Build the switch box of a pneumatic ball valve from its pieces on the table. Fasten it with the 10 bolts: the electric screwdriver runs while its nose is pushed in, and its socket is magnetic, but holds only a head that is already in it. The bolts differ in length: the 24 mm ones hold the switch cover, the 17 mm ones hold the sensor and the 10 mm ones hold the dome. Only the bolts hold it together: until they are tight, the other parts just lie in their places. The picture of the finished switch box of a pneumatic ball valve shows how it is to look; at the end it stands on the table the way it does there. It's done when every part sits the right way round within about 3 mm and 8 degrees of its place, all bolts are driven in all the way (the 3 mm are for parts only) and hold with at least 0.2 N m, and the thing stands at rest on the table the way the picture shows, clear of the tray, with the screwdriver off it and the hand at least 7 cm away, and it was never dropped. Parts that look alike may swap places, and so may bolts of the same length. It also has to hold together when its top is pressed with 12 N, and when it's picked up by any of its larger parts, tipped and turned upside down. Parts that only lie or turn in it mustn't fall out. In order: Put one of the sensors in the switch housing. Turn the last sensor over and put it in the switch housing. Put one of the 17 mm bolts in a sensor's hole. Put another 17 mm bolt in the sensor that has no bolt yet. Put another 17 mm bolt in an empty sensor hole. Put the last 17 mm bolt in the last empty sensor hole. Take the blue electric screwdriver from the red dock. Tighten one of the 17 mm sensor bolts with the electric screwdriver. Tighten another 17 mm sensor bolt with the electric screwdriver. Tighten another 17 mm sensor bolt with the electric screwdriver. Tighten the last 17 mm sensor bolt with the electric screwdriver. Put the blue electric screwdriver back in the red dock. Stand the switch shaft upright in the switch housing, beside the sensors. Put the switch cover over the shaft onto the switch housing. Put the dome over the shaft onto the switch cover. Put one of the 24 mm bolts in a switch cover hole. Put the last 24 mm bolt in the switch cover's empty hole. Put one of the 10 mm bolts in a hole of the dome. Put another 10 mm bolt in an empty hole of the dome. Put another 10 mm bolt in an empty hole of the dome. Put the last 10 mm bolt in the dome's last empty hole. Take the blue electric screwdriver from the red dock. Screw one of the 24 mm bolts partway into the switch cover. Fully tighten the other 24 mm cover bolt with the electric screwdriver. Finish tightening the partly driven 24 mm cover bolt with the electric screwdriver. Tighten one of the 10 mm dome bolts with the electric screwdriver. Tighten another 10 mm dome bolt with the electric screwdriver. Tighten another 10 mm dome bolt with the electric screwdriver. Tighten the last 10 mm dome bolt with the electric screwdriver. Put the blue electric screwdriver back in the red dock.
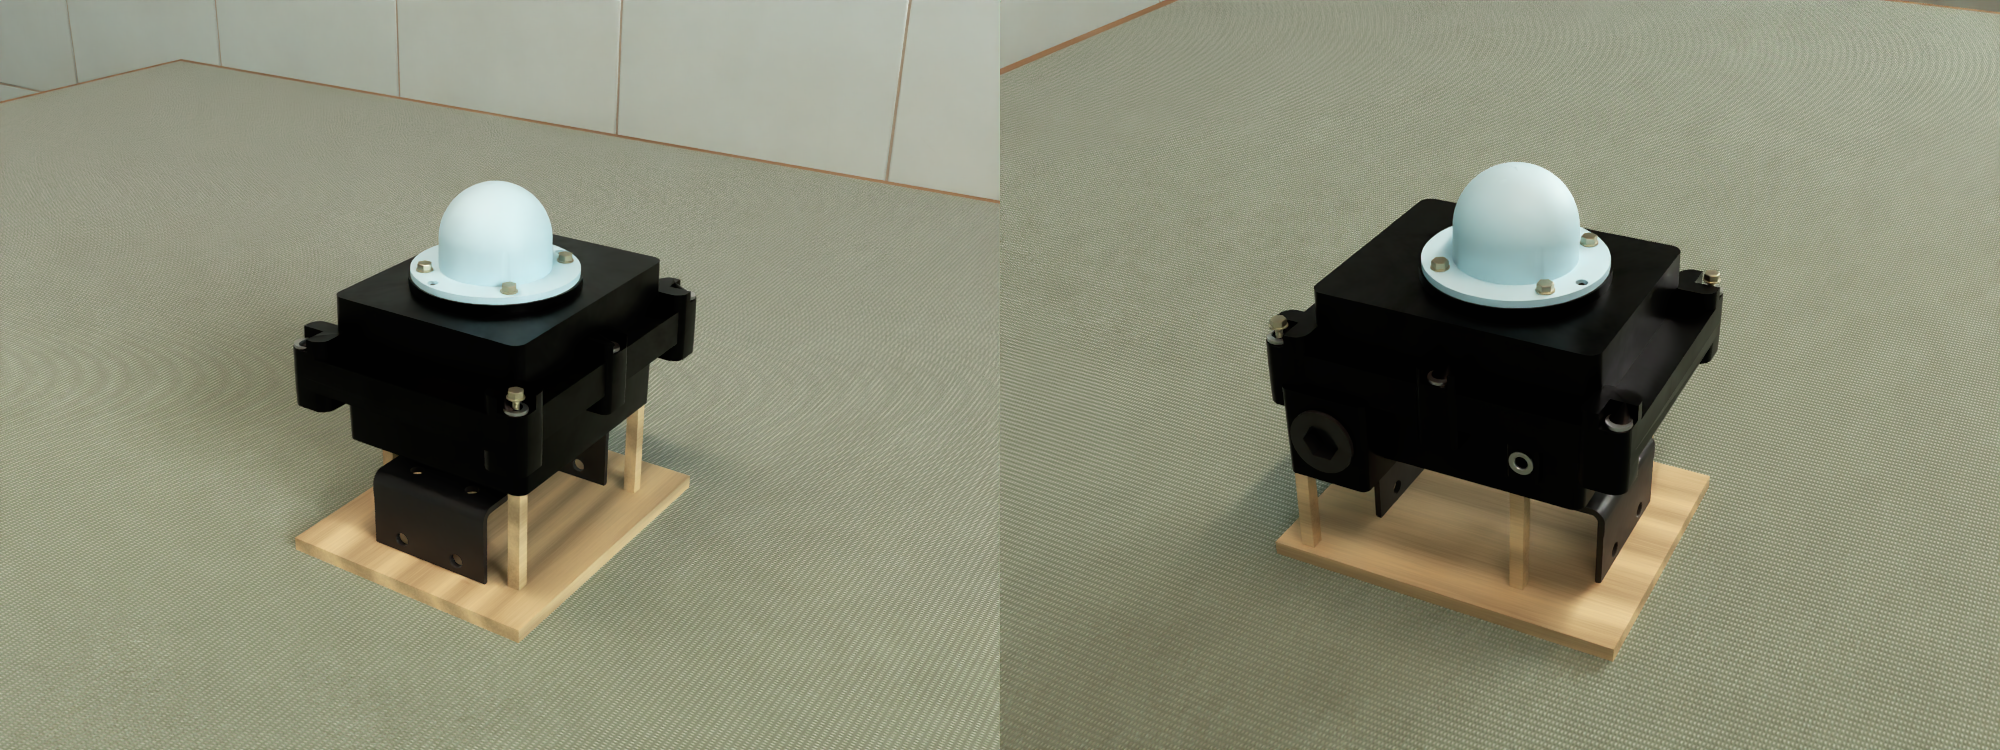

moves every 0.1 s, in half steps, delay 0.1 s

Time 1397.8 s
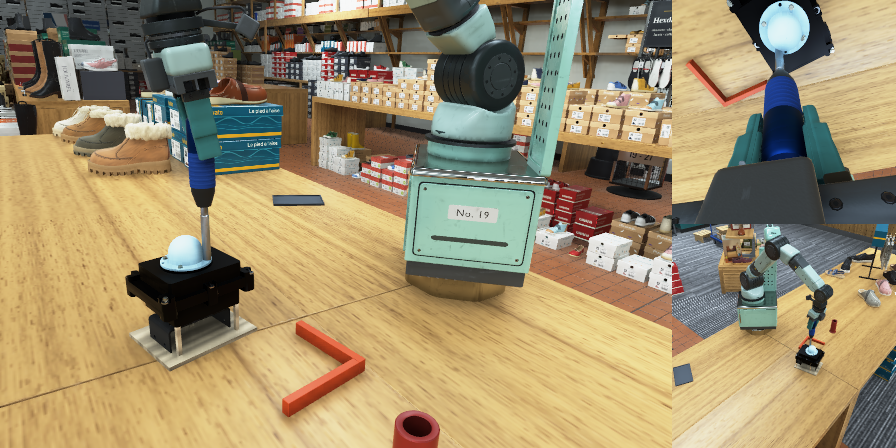C518 R460525403517598510451500587034e508430441

hold
hold
hold
hold
hold
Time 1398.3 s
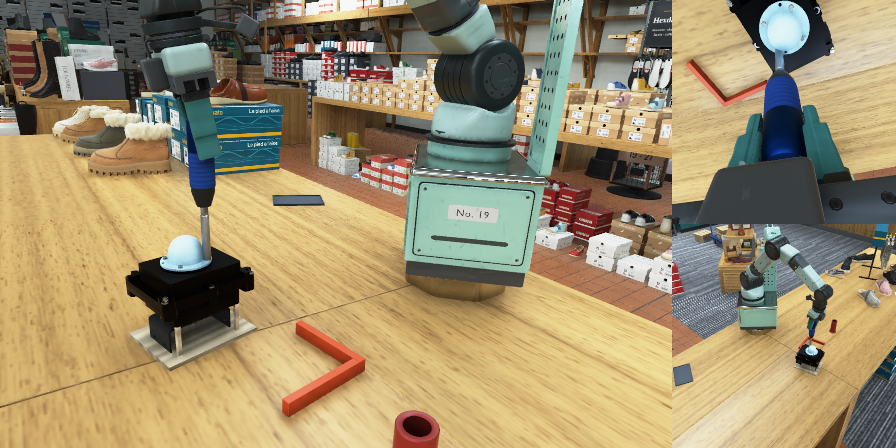C518 R460525403517598510451500587034e508430441

hold
hold
hold
hold
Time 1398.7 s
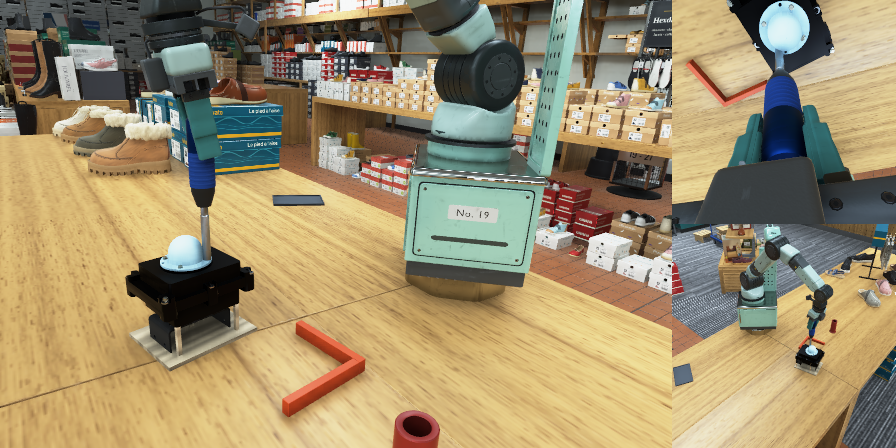C518 R460525403517598510451500587034e508430441

hold
hold
hold
hold
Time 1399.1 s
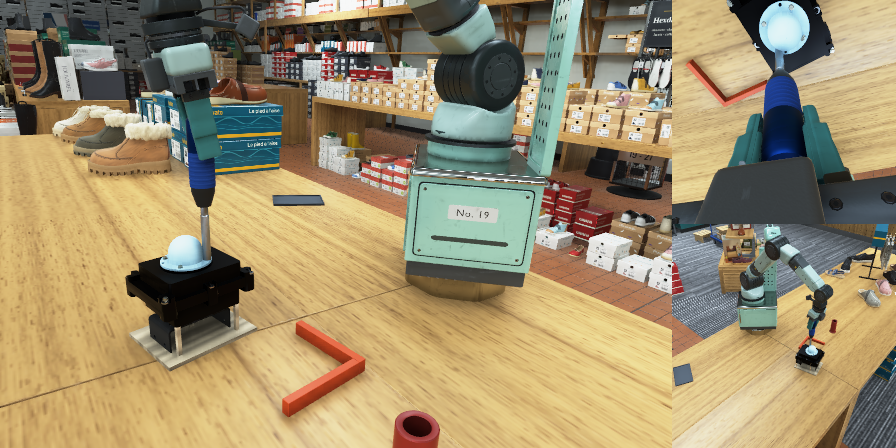C518 R460525403517598510451500587034e508430441

hold
hold
hold
hold
hold
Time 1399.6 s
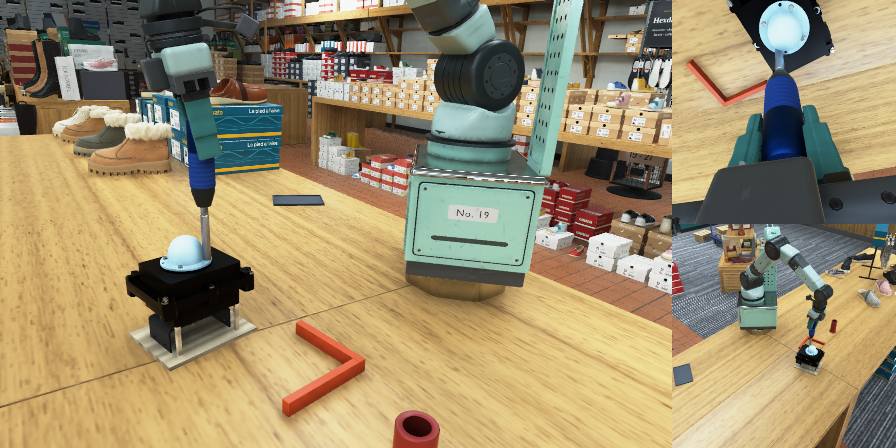C518 R460525403517598510451500587034e508430441

hold
hold
hold
hold
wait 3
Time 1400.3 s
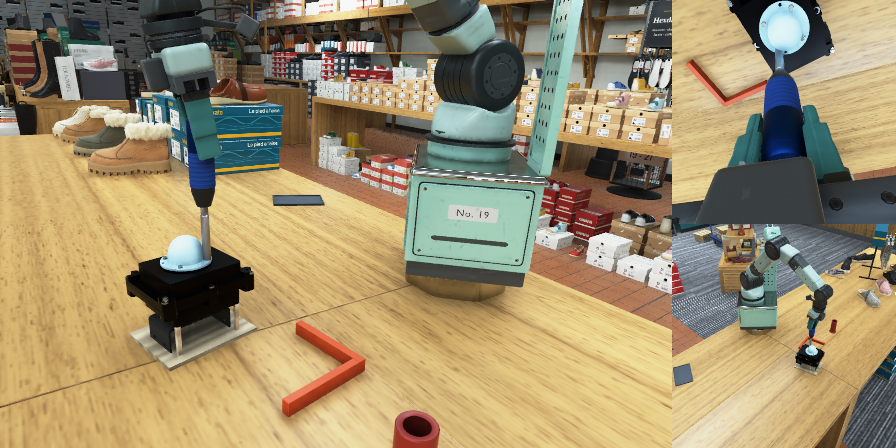C518 R460525403517598510451500587034e508430441

hold
hold
hold
hold
hold
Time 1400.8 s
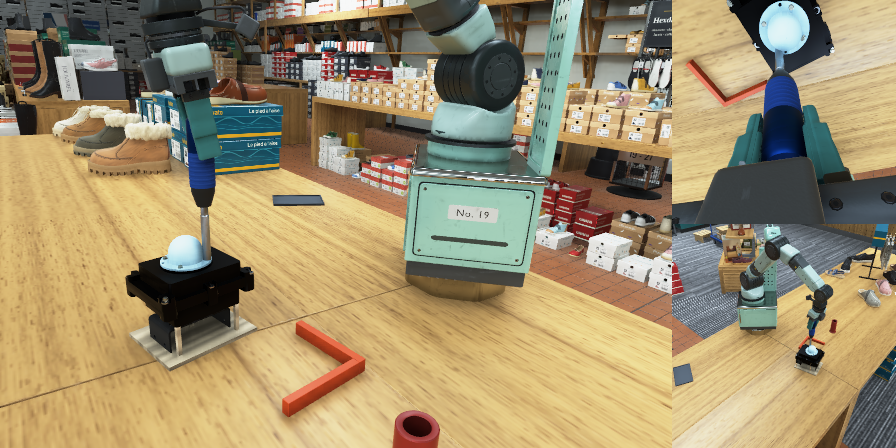C518 R460525403517598510451500587034e508430441

hold
hold
hold
hold
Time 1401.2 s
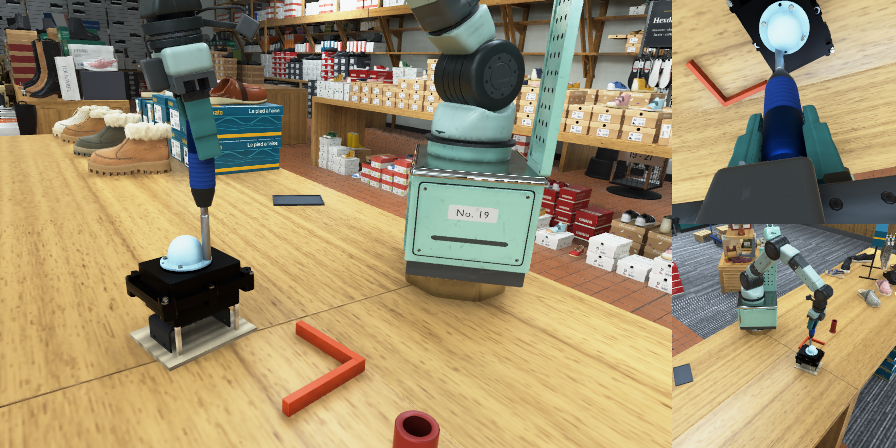C518 R460525403517598510451500587034e508430441

hold
hold
hold
hold
